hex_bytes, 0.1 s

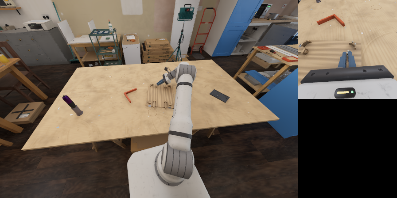R 90 621 759, -78 62 -5, -5 2 100, 6. Base. Head -14 48. Camera 675, 0 74 67, 100 0 0

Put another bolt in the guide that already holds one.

7F680080B800800800FFF800800800800800
